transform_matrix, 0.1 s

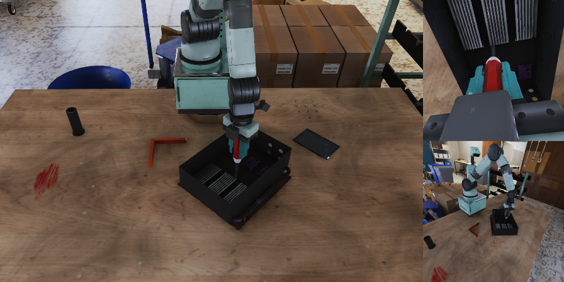R 425 90 169, 0 -1 -100, -69 -73 0, 27. Camera 1176 1 897, -74 1 -67, 1 100 0
matrix: 0.727 -0.687 0.002 0.425 -0.687 -0.727 -0.007 0.090 0.006 0.004 -1.000 0.169; gripper: 0.027

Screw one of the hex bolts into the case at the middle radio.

matrix: 0.726 -0.687 0.003 0.425 -0.687 -0.726 -0.007 0.090 0.007 0.003 -1.000 0.168; gripper: 0.000
